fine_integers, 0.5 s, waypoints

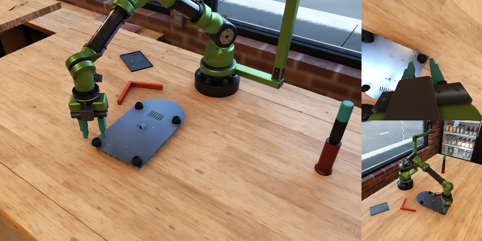R 510 -111 68, 0 0 -100, 63 -77 0, 40. Camera 968 527 720, -63 -45 -63, -58 81 0
50992,-11079,6850,29554,10575,26,4014

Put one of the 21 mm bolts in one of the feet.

45912,-14043,10193,31095,4633,481,1300
